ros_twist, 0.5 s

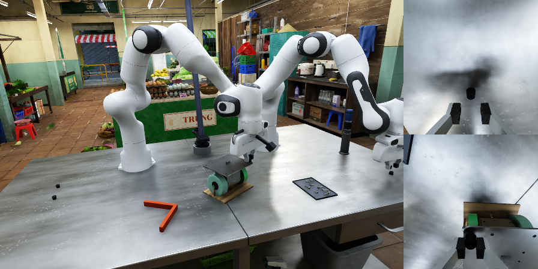R 447 79 138, 0 0 -100, 50 -87 0, 14. L 541 700 41, 0 0 -100, 0 -100 0, 27. Camera 1300 -319 541, -92 23 -31, 25 97 -5

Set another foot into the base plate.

right_twist: {linear: {x: 0.000, y: 0.000, z: 0.000}, angular: {x: 0.00, y: 0.00, z: 0.00}}
right_gripper: {position: 0.000}
left_twist: {linear: {x: 0.000, y: 0.001, z: -0.015}, angular: {x: 0.00, y: 0.00, z: 0.00}}
left_gripper: {position: 0.027}
